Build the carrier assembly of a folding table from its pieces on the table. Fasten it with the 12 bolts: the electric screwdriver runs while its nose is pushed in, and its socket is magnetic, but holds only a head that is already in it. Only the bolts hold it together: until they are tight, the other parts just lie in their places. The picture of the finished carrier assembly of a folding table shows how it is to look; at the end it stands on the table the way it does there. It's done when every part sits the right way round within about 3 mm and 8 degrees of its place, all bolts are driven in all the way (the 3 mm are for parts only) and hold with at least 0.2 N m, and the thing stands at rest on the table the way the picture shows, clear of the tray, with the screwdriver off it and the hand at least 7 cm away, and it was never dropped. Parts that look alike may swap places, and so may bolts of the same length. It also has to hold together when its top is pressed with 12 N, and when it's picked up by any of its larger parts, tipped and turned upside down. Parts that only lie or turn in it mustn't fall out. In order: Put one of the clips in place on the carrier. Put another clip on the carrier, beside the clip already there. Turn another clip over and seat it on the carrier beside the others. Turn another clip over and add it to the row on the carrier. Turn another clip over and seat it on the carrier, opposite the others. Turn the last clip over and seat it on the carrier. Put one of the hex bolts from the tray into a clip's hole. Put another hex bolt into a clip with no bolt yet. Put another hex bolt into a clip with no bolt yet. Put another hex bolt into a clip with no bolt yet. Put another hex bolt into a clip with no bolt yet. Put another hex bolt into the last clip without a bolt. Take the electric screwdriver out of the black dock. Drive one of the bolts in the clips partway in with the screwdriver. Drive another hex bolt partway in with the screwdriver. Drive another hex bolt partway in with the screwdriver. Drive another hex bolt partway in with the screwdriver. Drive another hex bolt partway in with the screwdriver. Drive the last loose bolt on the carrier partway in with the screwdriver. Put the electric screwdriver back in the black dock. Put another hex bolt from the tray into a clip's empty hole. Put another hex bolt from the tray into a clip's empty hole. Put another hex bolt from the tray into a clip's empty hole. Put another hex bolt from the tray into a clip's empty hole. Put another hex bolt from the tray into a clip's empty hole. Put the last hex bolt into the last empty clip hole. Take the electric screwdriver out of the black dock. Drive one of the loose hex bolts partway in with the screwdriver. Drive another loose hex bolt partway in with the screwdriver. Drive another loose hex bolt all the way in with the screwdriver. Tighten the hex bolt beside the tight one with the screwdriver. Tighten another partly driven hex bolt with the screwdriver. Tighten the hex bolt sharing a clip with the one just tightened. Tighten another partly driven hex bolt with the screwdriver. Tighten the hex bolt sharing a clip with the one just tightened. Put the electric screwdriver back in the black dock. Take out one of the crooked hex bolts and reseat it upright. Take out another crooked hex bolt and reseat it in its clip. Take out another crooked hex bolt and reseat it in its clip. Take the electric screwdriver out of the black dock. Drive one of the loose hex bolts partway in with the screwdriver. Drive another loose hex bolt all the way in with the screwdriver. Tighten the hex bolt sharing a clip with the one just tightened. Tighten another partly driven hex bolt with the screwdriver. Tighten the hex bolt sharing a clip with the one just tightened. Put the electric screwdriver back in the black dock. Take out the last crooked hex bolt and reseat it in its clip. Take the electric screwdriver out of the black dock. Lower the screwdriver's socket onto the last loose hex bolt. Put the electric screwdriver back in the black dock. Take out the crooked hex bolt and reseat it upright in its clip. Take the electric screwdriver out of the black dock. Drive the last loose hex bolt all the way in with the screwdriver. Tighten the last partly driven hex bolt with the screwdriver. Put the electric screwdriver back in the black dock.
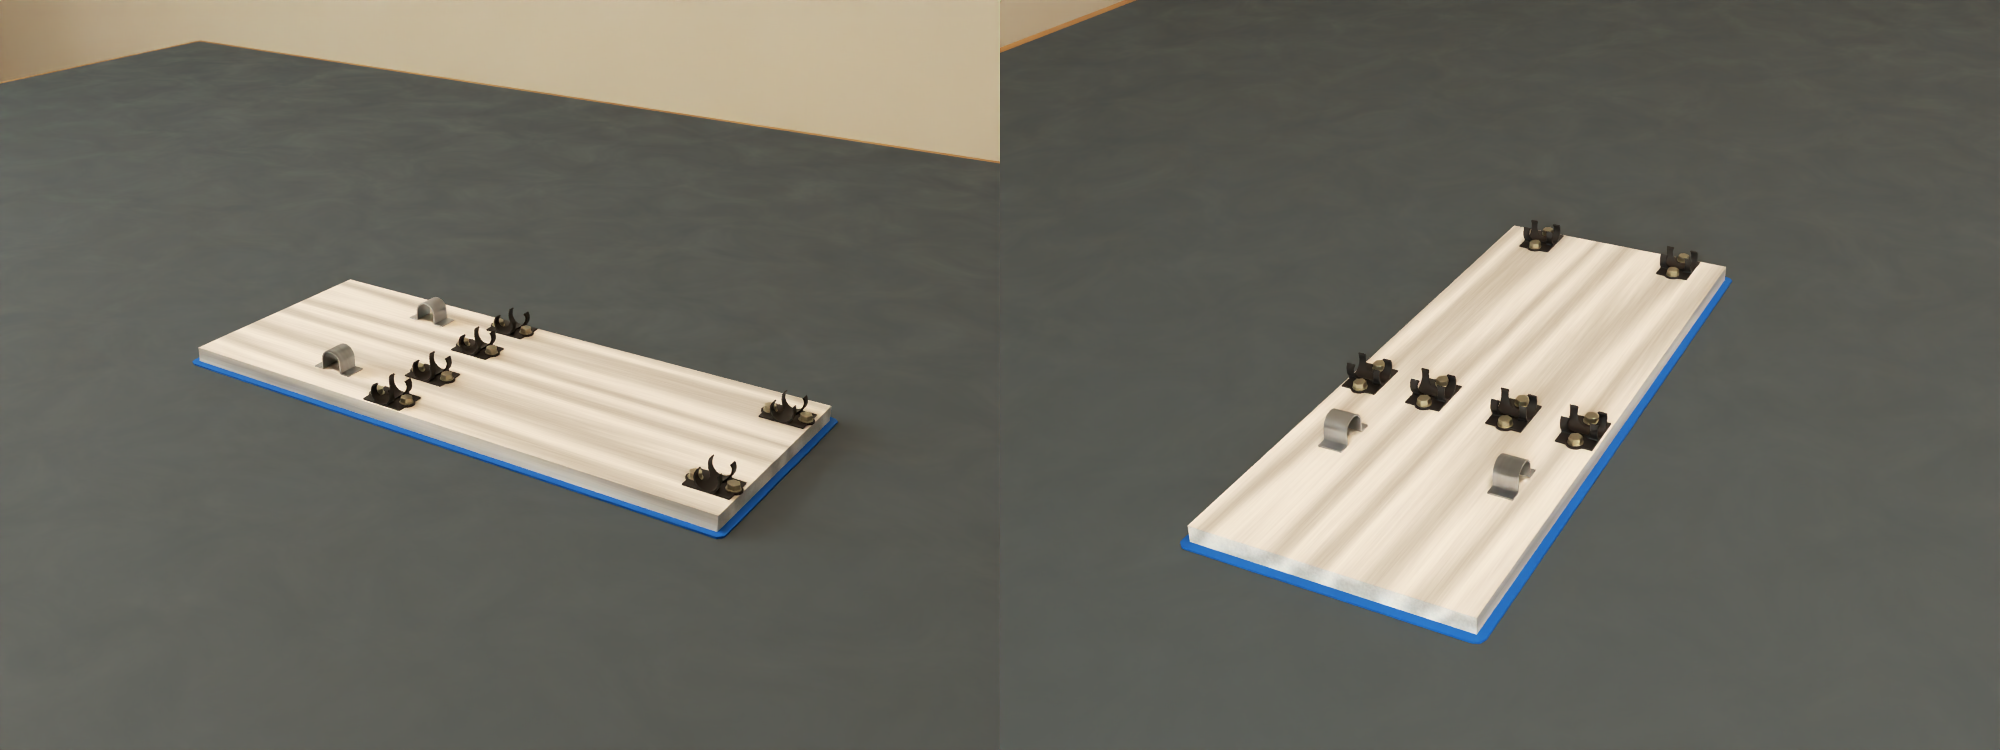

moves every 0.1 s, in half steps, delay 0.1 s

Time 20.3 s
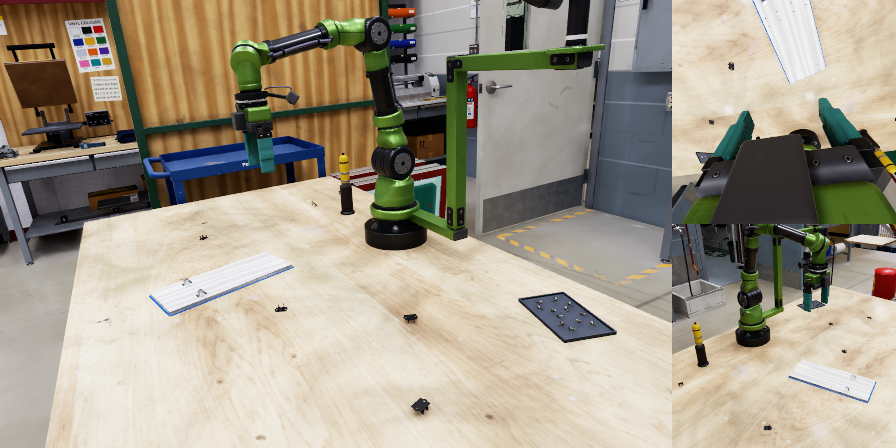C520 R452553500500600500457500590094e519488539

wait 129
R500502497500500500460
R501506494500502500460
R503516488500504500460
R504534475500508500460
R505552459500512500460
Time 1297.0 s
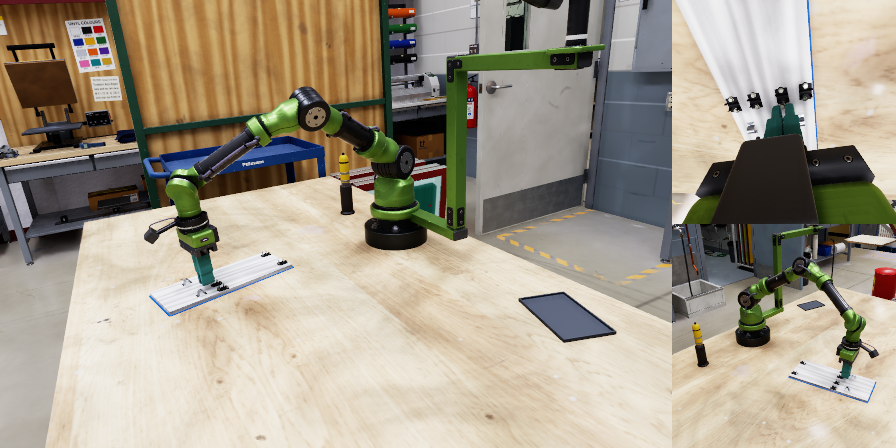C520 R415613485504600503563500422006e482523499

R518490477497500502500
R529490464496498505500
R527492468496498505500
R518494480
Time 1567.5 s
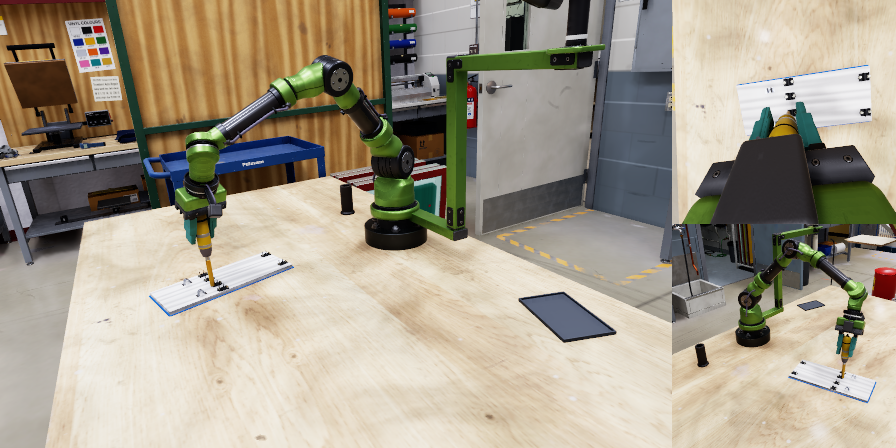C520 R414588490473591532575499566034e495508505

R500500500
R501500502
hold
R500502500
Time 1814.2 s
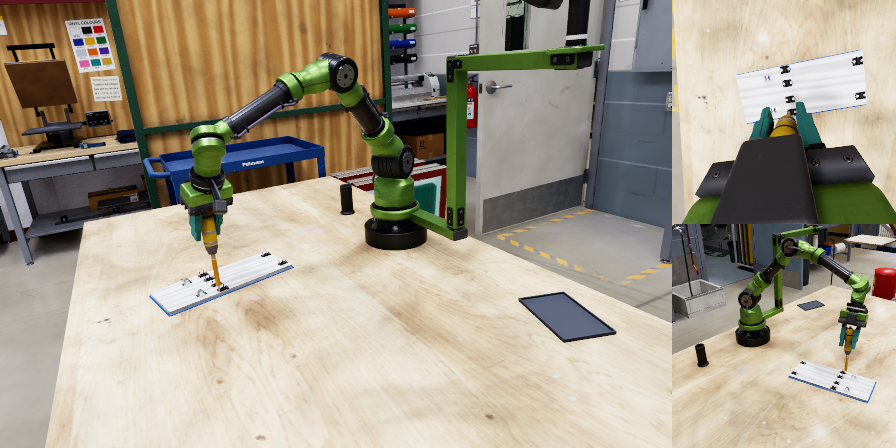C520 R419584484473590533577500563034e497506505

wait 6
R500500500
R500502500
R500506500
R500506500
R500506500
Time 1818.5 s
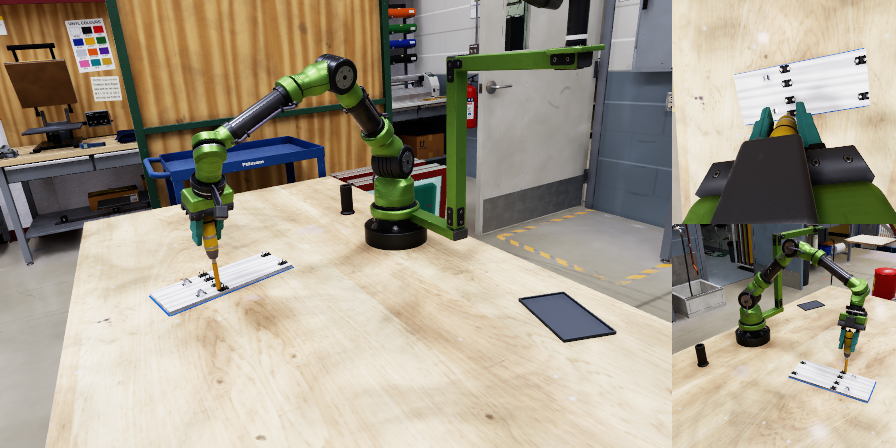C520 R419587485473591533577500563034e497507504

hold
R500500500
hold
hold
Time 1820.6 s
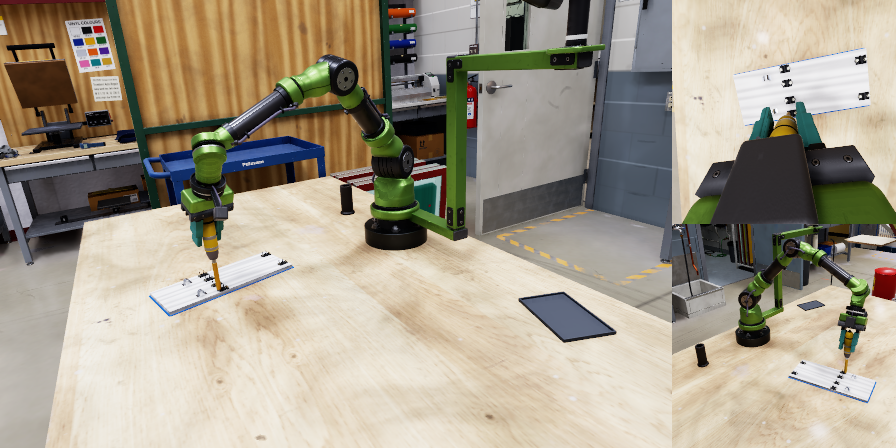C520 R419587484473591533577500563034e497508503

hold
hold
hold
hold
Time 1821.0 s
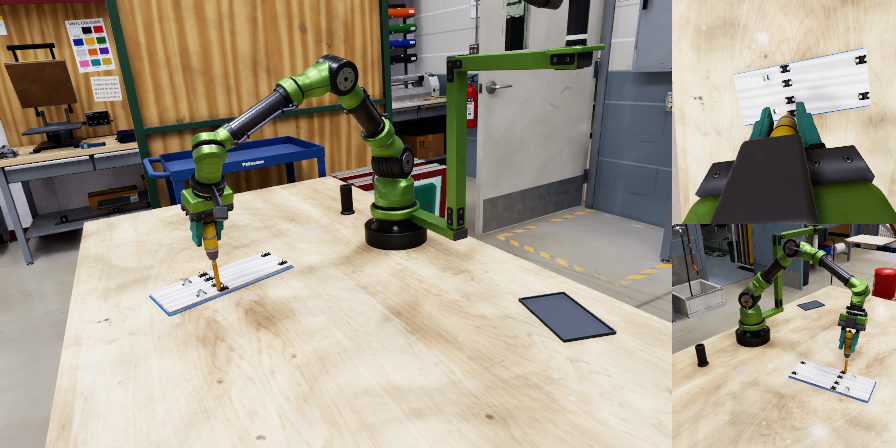C520 R419587484473591533577500563034e497508503

hold
R502504499
R502502499
R500498500
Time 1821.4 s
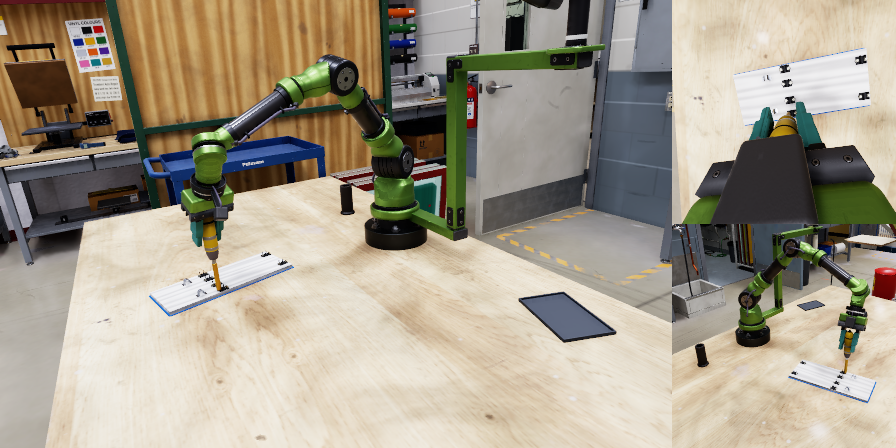C520 R419587484473590533577500563034e497507503

R500498500
hold
hold
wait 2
Re506504491
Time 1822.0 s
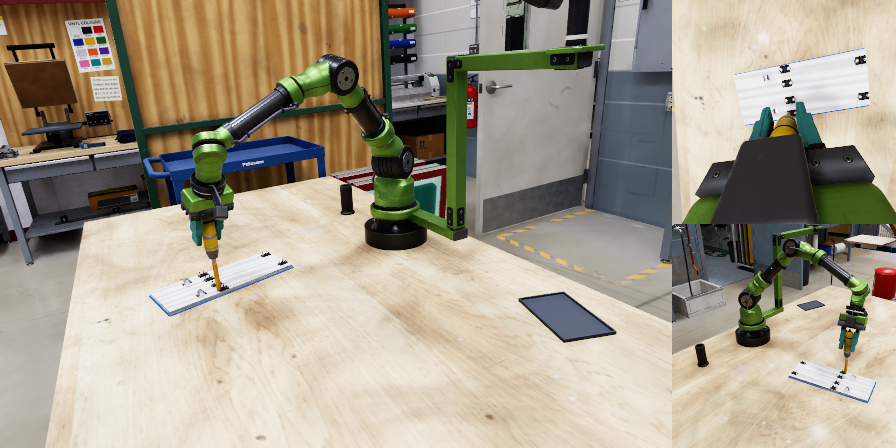C520 R419587484473590533577500563034e497507503

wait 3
R500500500
hold
R500502500
R500506500
R500508500
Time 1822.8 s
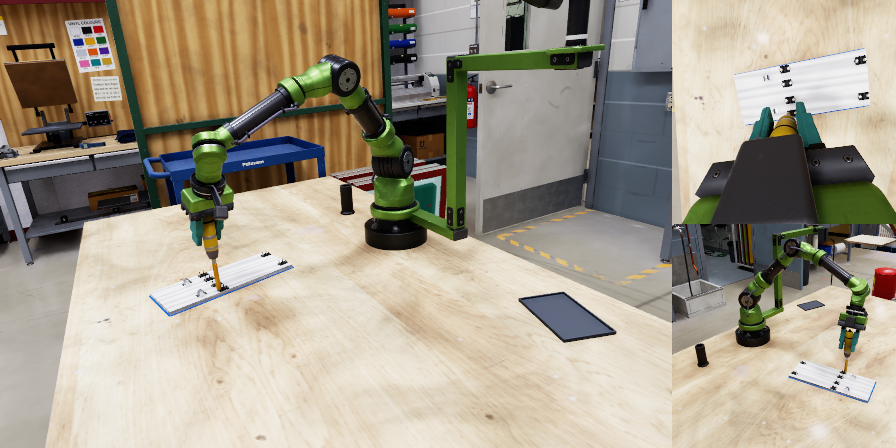C520 R419587484473590533577500563034e498508502

R500510500
R500510500
hold
hold
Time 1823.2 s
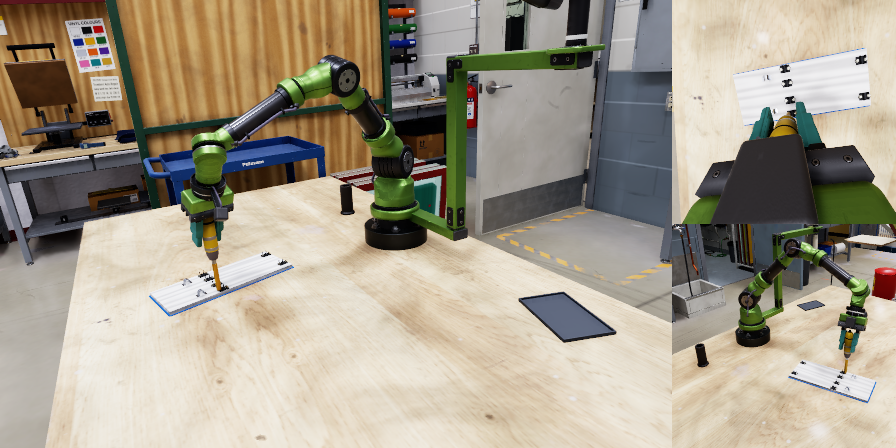C520 R419588484473590533577500564034e498508502

hold
hold
hold
hold
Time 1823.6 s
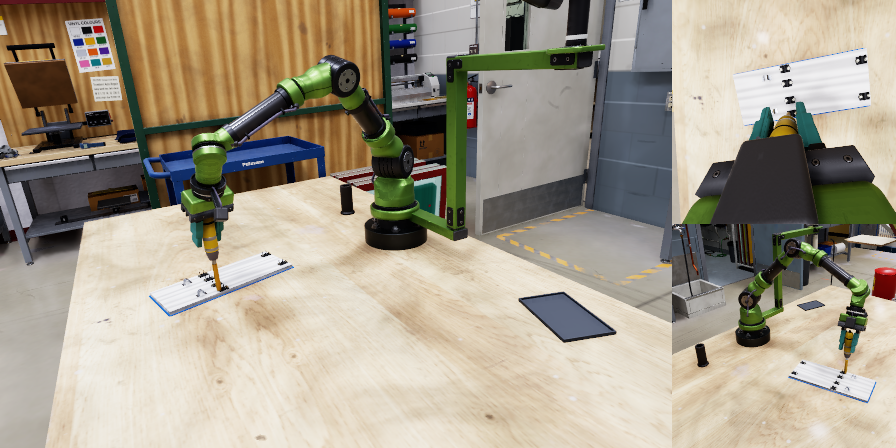C520 R419588484473590533577500564034e498508502

R500508500
hold
hold
hold
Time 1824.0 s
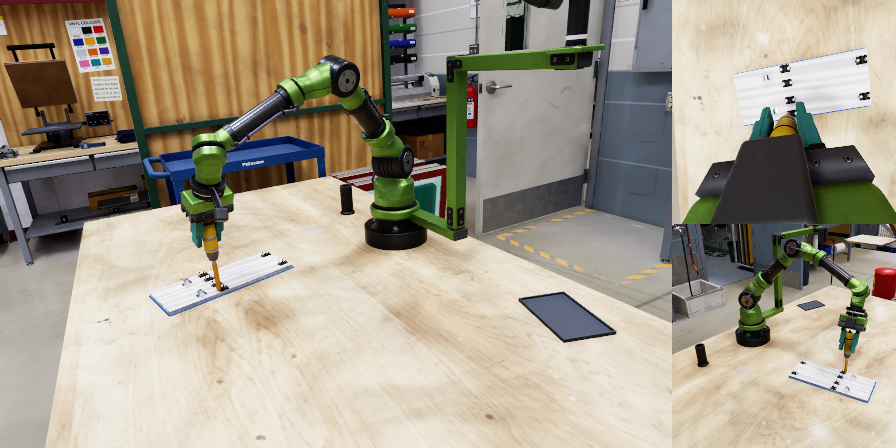C520 R419588484473590533577499564034e498508502

hold
hold
hold
hold
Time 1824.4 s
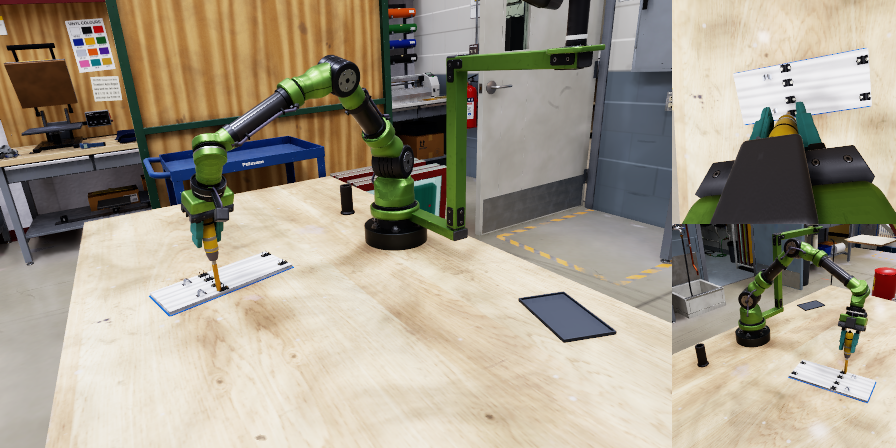C520 R419588484473591533577500564034e498508502

hold
R501504502
R501502502
R501500502
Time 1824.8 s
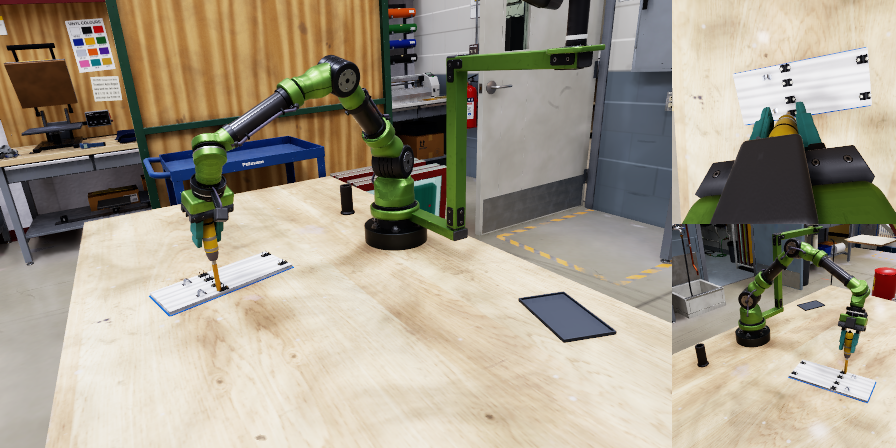C520 R419588484473591533577500564034e498508502

R500500500
R500500500
hold
hold
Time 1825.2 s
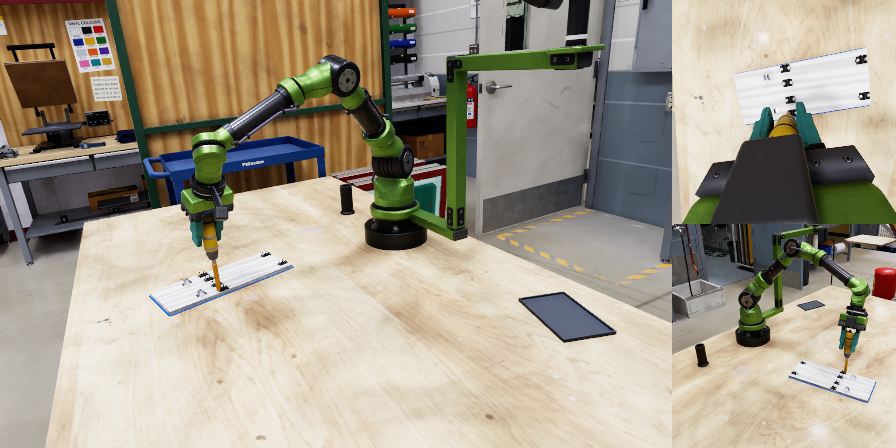C520 R419587484473590533577500564034e498508502

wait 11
R501504502
R501506502
R500508500
R500508500
hold
hold
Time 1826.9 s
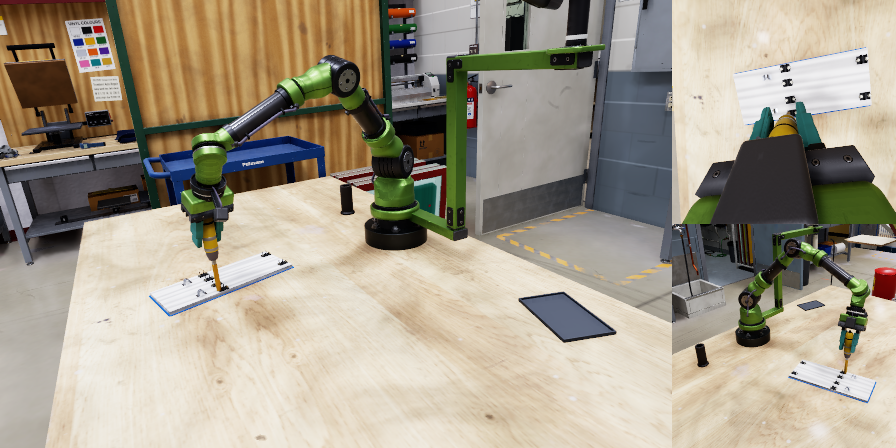C520 R419588484473590533577500564034e498508502

R501508502
hold
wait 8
R501504502
R501502502
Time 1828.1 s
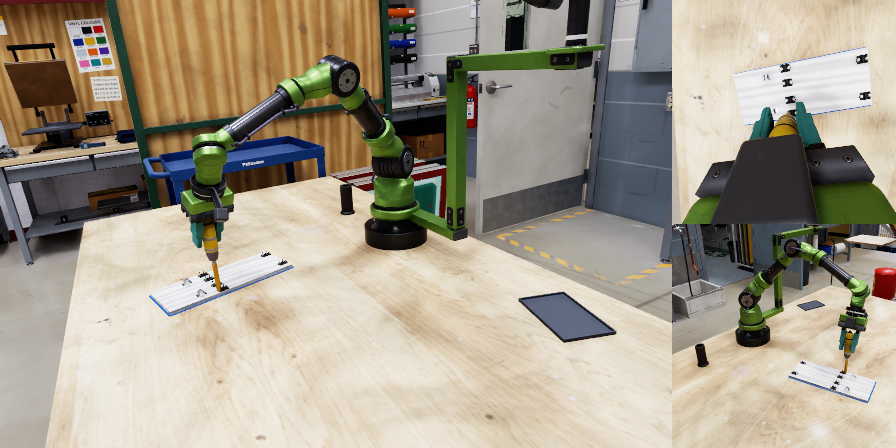C520 R419588484473590533577500564034e498508502

R500500500
R500500500
R500500500
hold
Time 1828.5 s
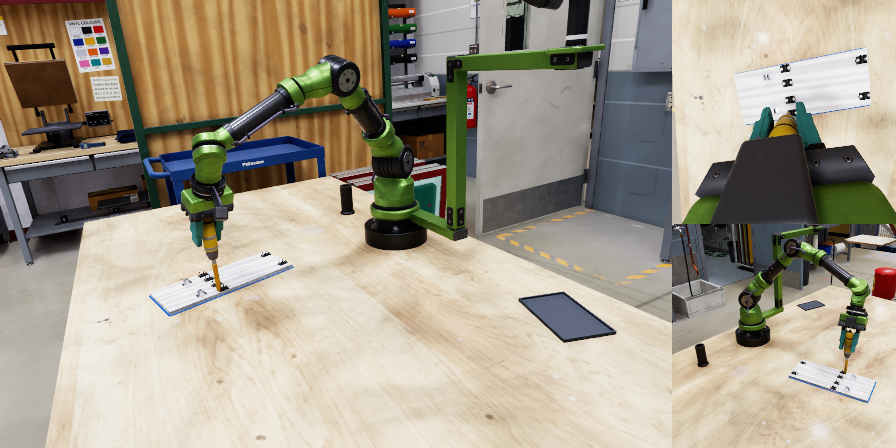C520 R419587484473590533577500563034e498508502

hold
hold
Re507504490
hold
hold
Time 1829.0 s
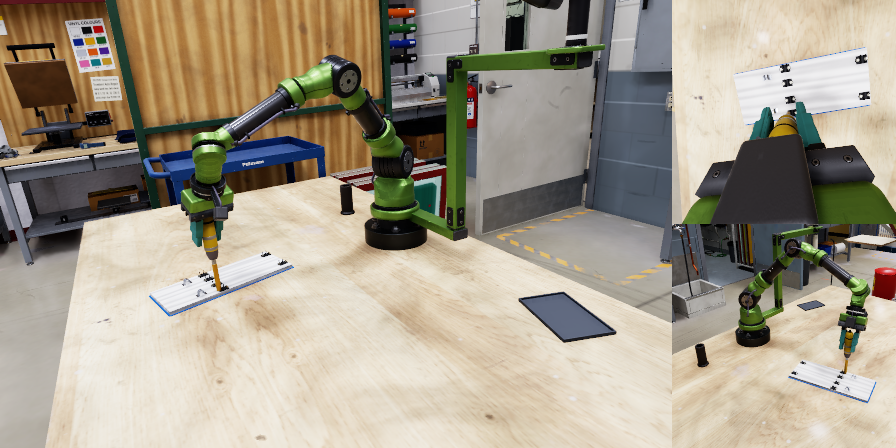C520 R419587484473591533577500564034e499508500

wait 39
R500500500502500499500
R499500498503500498500
R498500494508500497500
R496500491512502496500
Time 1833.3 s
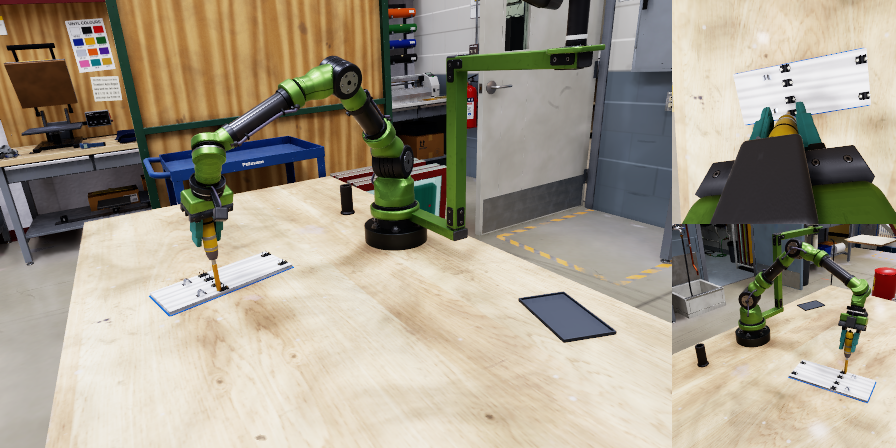C520 R419587484474590534577498563034e498510499

R495500486515502494500
R493502483517502493500
R492502481520500493500
R493504480520500493500
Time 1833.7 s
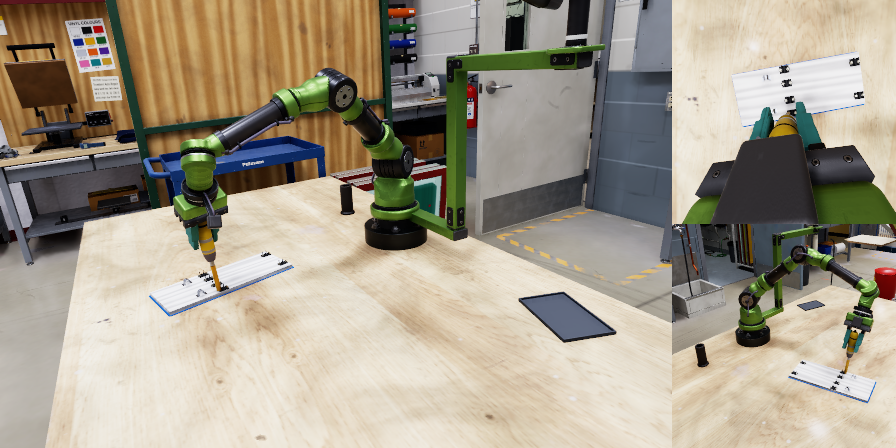C520 R418587480479586545578487561034e494519493

R492506481520500493500
R492506481520500493500
R492508481520498493500
R493508483520498493500
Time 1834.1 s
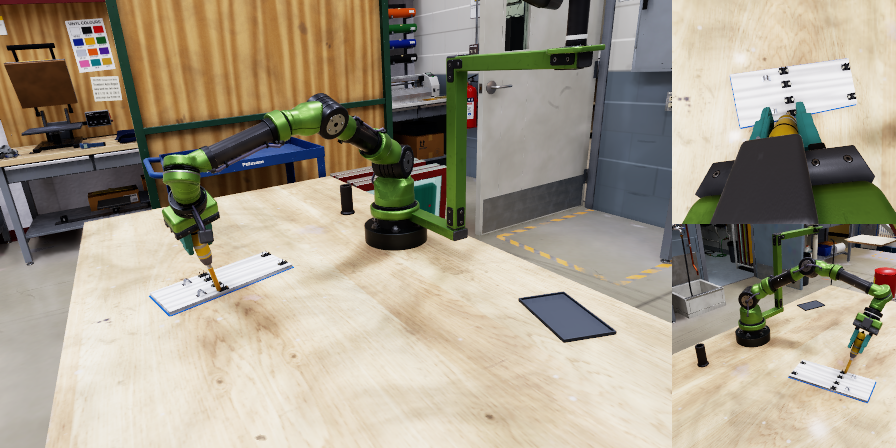C520 R416588476483580558577474559034e488532487

R494508485515498494500
R495508489514498495500
R497508492509498496500
R498506497
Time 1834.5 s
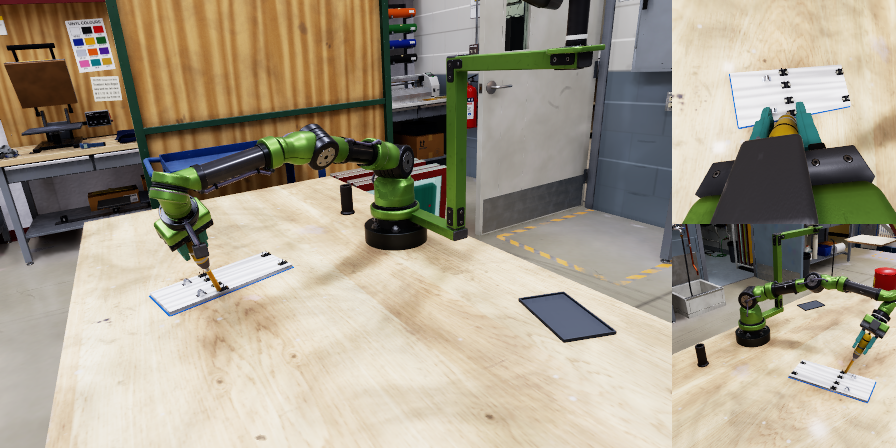C520 R415588473485574566575464556034e482545486

R499500498502500499500
R500496500
R498486501
R500478503
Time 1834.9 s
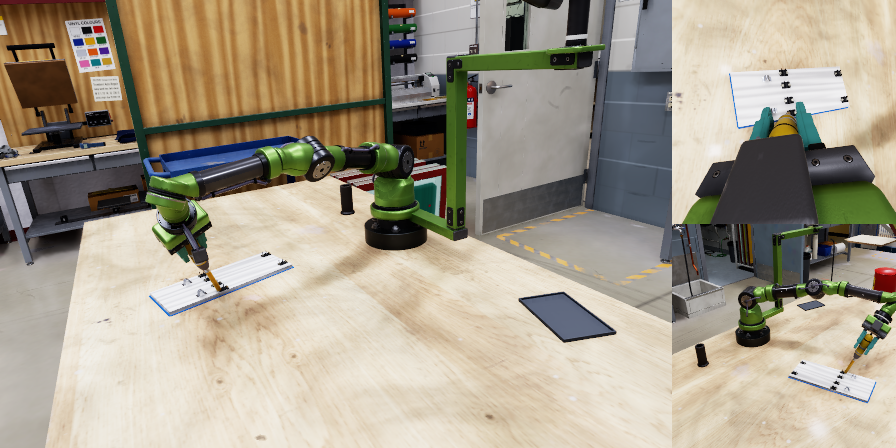C520 R415588473486573567574463556034e481547486

R501480504498500501500
R506484508497500502500
R513486515489500505500
R520490525480502507500
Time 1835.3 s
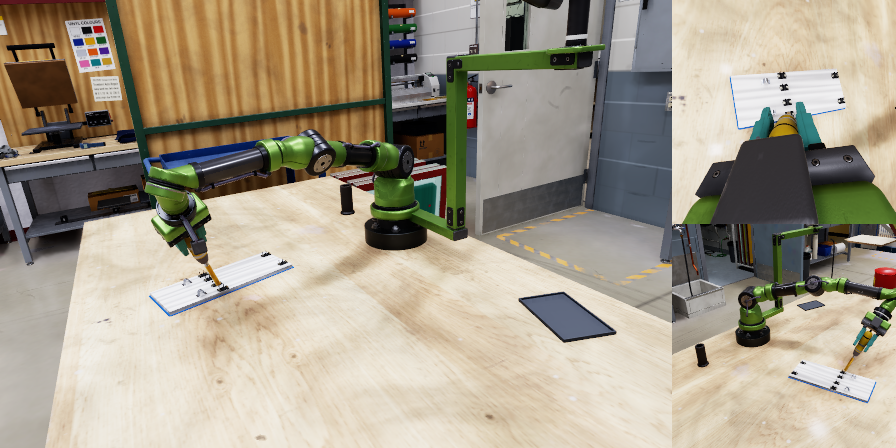C520 R416585474485574566575465556034e486537486

R528492532473502510500
R533494538471500511500
R535496541468500511500
R532498541470500509500
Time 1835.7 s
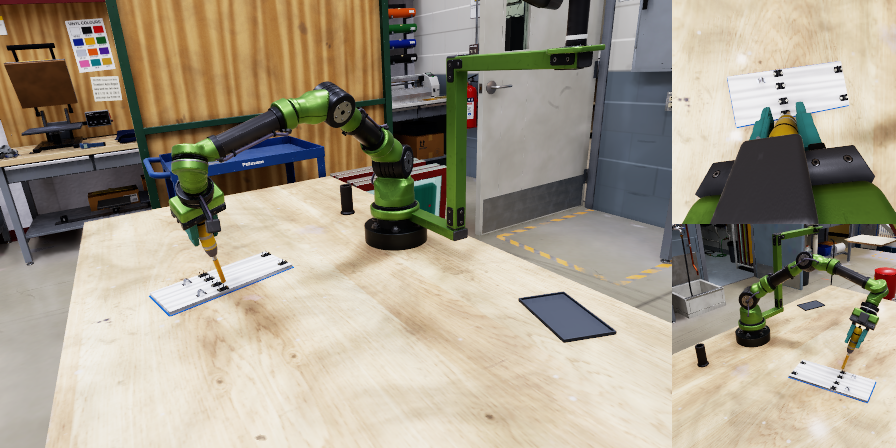C520 R421583480480583552577481561034e496518492

R527500534476498508500
R522500526482498506500
R513500518488500504500
R507500510494500502500
